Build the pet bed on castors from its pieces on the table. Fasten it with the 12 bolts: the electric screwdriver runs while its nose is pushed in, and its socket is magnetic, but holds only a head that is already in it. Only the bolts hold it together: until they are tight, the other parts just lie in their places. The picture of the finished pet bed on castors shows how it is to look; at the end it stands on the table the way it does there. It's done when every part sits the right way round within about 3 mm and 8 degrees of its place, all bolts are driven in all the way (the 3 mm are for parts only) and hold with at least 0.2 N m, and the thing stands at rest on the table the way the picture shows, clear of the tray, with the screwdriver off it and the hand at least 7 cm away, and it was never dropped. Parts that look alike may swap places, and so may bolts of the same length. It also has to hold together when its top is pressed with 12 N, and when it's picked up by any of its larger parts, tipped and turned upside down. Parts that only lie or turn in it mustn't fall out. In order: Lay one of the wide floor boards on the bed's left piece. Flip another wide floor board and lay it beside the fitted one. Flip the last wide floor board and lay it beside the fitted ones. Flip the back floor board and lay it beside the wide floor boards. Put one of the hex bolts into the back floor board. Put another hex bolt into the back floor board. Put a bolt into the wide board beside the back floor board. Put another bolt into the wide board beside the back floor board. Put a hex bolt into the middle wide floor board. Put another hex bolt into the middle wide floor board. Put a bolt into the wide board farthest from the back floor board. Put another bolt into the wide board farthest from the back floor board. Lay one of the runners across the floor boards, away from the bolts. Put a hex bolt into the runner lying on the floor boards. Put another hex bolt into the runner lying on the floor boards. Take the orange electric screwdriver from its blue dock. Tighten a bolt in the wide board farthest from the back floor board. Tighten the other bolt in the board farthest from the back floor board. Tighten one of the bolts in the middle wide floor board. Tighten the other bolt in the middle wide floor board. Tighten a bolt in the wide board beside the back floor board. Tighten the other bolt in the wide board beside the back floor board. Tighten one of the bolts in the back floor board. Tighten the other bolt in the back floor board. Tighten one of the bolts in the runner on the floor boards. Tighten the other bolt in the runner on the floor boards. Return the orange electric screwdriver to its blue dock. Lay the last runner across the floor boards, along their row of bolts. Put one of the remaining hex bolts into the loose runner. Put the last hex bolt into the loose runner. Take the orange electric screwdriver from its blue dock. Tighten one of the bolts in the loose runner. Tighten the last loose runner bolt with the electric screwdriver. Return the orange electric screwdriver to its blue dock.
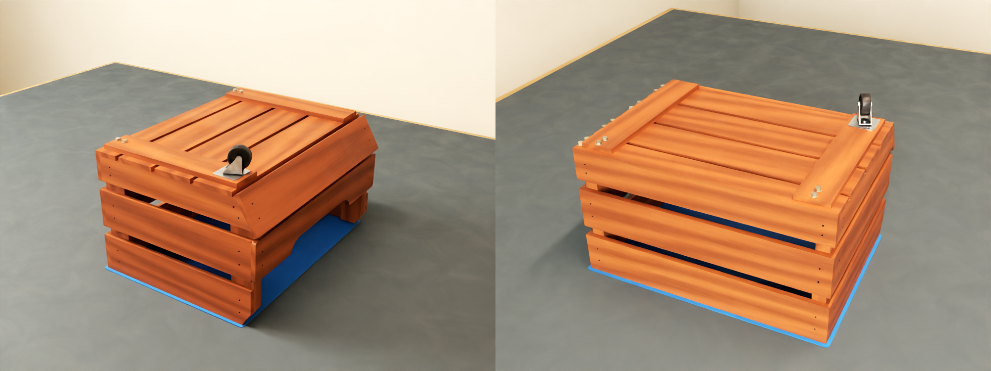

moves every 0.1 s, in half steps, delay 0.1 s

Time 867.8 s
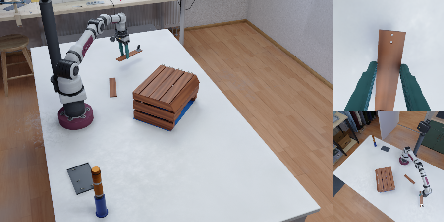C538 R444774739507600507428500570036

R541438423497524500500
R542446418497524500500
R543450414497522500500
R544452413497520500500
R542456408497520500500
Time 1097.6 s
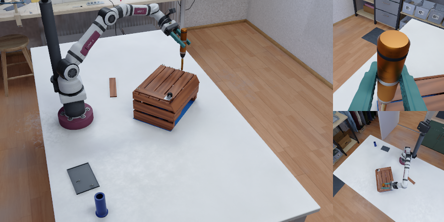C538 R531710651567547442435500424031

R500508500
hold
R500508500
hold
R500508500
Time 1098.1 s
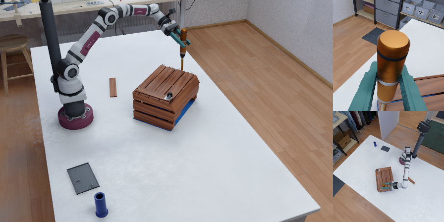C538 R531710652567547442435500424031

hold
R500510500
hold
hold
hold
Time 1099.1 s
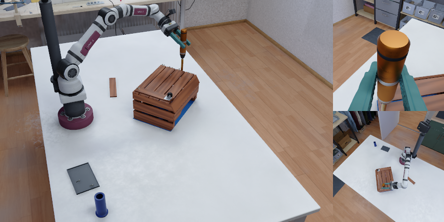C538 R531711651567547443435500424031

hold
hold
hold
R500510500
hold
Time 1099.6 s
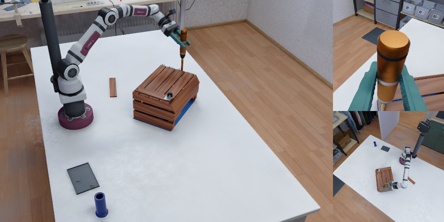C538 R531711652567547443435500424031

hold
hold
R500508500500500500500
hold
R500510500
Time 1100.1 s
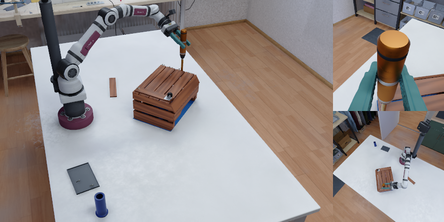C538 R531711652567547442435500424031

hold
hold
R501508498
hold
R501508498
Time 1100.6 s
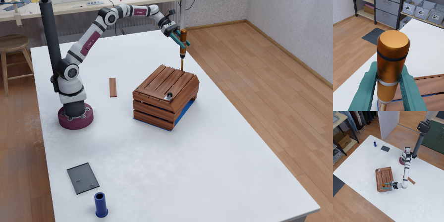C538 R531712652567547443435500424031

hold
R500510500
hold
hold
R501508498
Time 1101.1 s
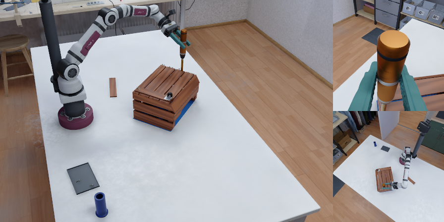C538 R531711652567547442435499424031

hold
R501510498
hold
R500510500
hold
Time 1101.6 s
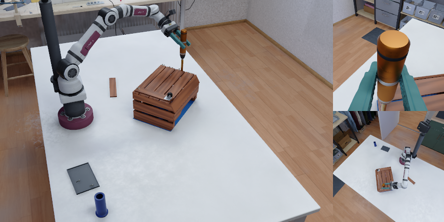C538 R531712652567547442435499424031

hold
hold
hold
hold
hold
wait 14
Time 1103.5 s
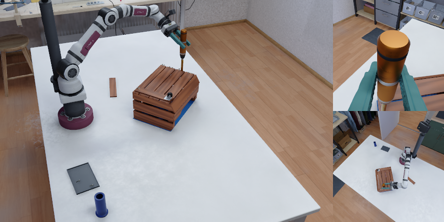C538 R531711652567547442435499424031

hold
hold
hold
hold
hold
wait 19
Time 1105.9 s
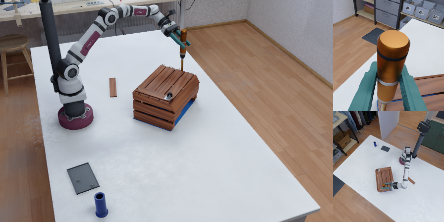C538 R531711652567547442435499424031

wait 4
R501508498
R500496500
R502484501
R496476505
R492468507
R485478509
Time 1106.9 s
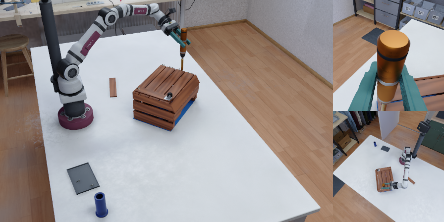C538 R531709652567547442435499424031

R481490511
hold
R495500503
R500500500
hold
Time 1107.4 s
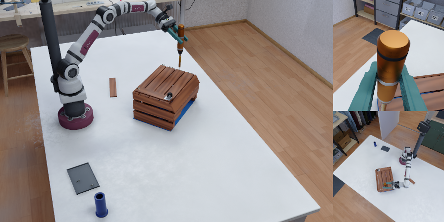C538 R528706654567547442435500424031

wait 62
R498502499
R498504499
R497506500
R497506500
hold
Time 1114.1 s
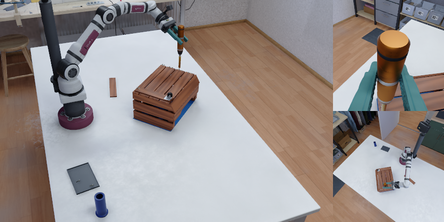C538 R527707654567547442435500424031

hold
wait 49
R500502500
R500506500
R500510500
R500510500
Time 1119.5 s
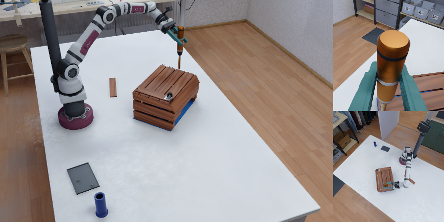C538 R527708653567547442435500424031

R500512500
R500512500
hold
hold
hold
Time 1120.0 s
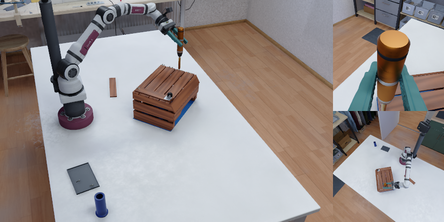C538 R527710654567547442435500424031

R498508499
R500508500
R500508500
hold
R500508500500500500500
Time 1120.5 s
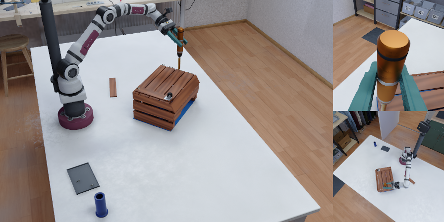C538 R527710654567547442435499424031

hold
hold
R500508500
hold
hold
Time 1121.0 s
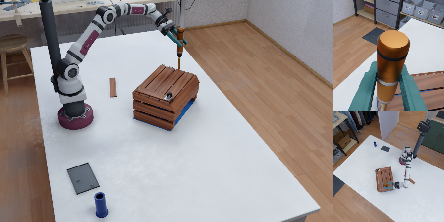C538 R527711654567547442435499424031

R501508498
hold
R498508499
R498508499
hold
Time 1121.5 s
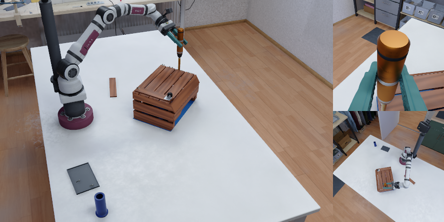C538 R527711654567546443435500424031

R501510498
hold
hold
hold
hold
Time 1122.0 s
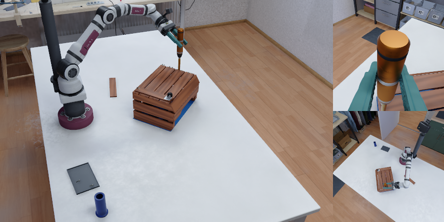C538 R527711654567547443435499424031

hold
hold
R500508500
hold
R498510499
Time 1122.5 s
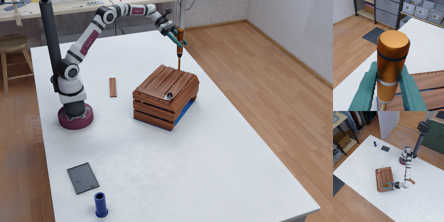C538 R527711654567547442435499424031

hold
hold
R501508498
hold
R500508500
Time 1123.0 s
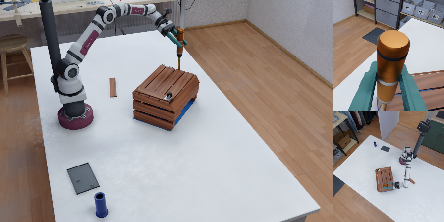C538 R527711654567547443435499424031

R498510499
R498510499
hold
hold
hold
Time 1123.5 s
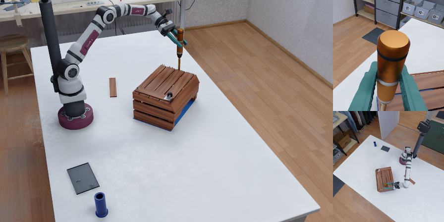C538 R527711654567546442435499424031

hold
hold
hold
hold
hold
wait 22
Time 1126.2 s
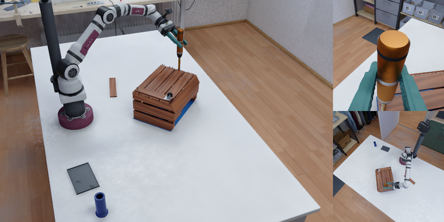C538 R527711654567546442435499424031

hold
hold
hold
hold
hold
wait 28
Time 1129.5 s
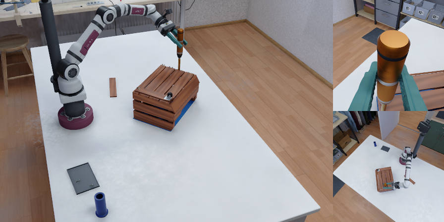C538 R527711654567546442435499424031

hold
hold
hold
hold
hold
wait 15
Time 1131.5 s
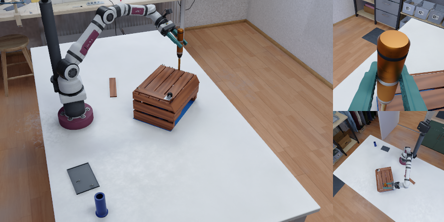C538 R527711654567546442435499424031

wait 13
R500504500
R500492500
R498482499
R497476500
R492472504
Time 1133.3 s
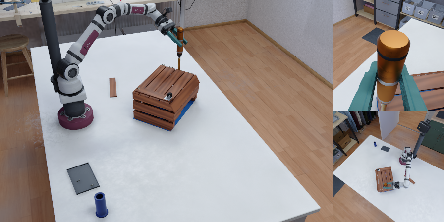C538 R527709653567547442435499424031

R481482511
R473488514
R469492516
R473496514
R478502511
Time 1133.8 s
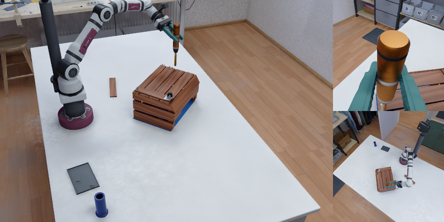C538 R521706656567547443435500424031

R487502507
hold
hold
hold
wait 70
R497502500
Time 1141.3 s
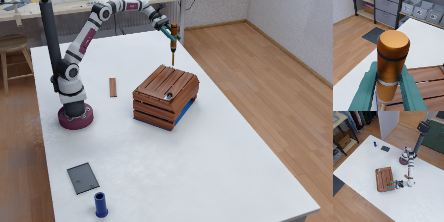C538 R519706658567547442435499424031

R496504499
R496506499
R497508500
hold
hold
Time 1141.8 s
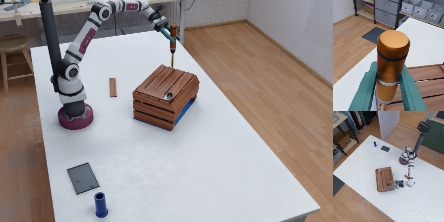C538 R518708657567547442435499424031

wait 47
R500500500
R502504501
R502508501
R500510500
R500510500
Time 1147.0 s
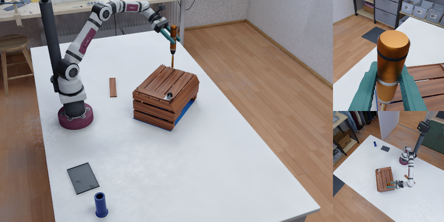C538 R519709658567547442435499424031

R500510500
R500508500500500500500
hold
R499506502
R500508500
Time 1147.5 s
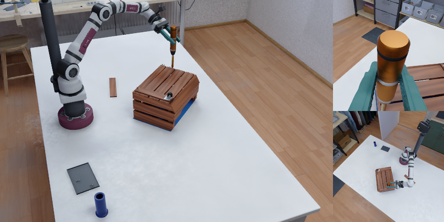C538 R518710658567546442435499424031

hold
hold
hold
R500508500
hold
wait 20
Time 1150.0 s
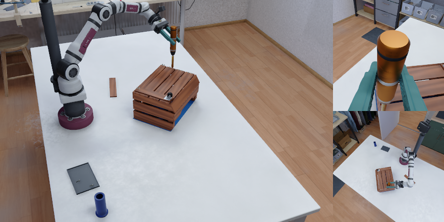C538 R518710658567546442435499424031

hold
hold
hold
hold
hold
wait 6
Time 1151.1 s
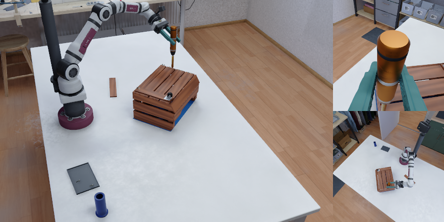C538 R518710658567546442435499424031

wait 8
R500506500
R500498500
R501488498
R501484493506500499500
R500484487510500497500
R499488479514500498500
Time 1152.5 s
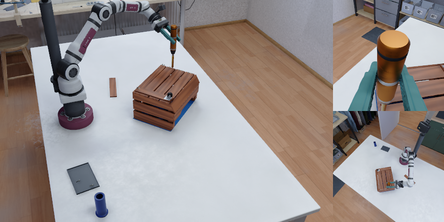C538 R519708657567547443435500424031

R500492474516502500500
R500498477514502501500
R500500484510500500500
hold
hold
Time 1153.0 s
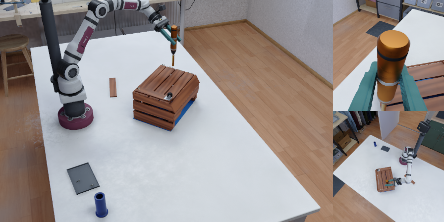C538 R519707652567553448435509425031

R500500500
hold
hold
hold
hold
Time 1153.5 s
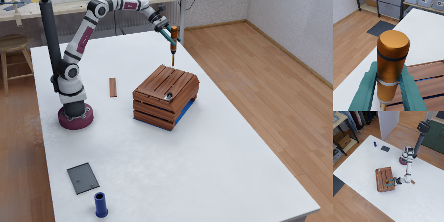C538 R519707652567553449435510425031

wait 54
R498500503
R495504503
R495506503
R498506503
hold
hold
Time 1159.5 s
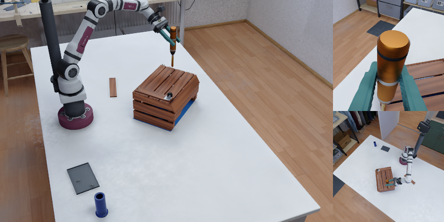C538 R518708652567553449435510425031

hold
hold
hold
hold
hold
R500500500
hold
hold
R500498500
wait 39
R500500500
R500504500
R499508502
R499508502
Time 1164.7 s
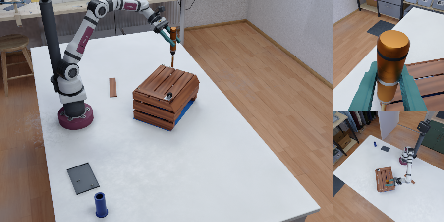C538 R518709652567553449435510425031

R499508502
R499510502
R500512500
hold
R500506500
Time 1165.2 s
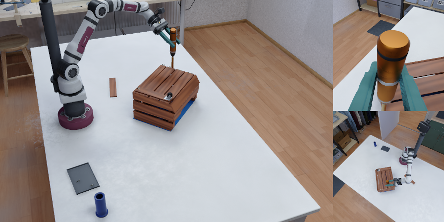C538 R518711653568553449435510425031

R500506500
R500508500
hold
R498508499
R500508500
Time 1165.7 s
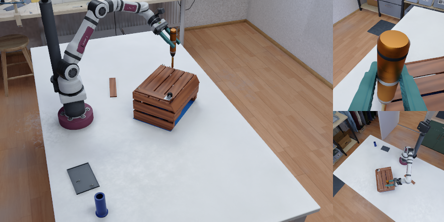C538 R518711653568553449435511425031

hold
R500508500
hold
R498510499
hold
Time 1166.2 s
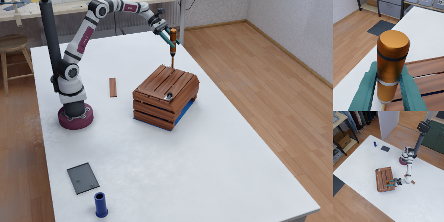C538 R518711653568553449435510425031

hold
hold
R501508498
hold
R500510500
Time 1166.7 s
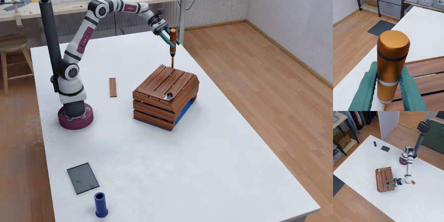C538 R518712653568553449435511425031

hold
hold
hold
hold
hold
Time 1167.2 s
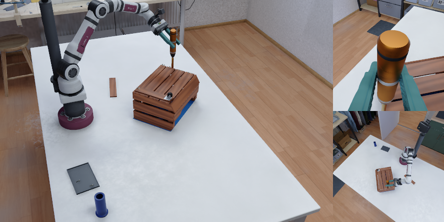C538 R518712653568553449435510425031

hold
hold
R500510500
hold
hold
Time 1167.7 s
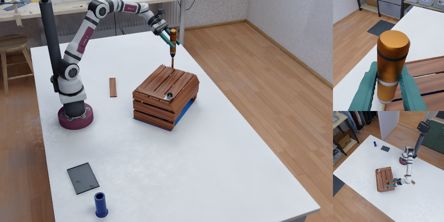C538 R518712653568553449435510425031

hold
hold
hold
hold
hold
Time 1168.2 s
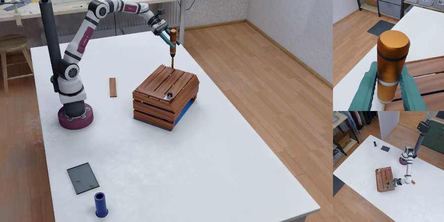C538 R518712653568553449435510425031

R500510497
hold
hold
hold
R500510500
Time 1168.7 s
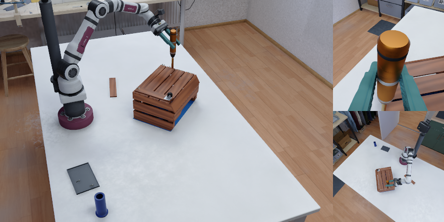C538 R518712653568553449435511424031

hold
hold
hold
hold
hold
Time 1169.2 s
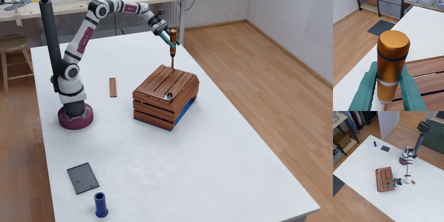C538 R518712653568553449435510425031

hold
hold
hold
hold
hold
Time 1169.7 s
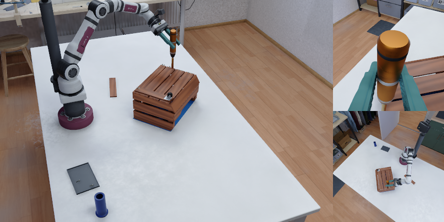C538 R518712653568553449435510425031

hold
hold
hold
hold
hold
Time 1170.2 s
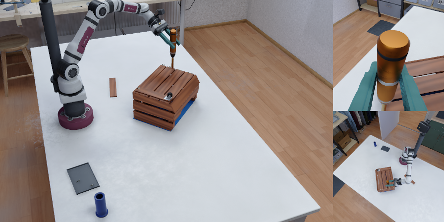C538 R518712653568553449435510425031

hold
hold
hold
hold
hold
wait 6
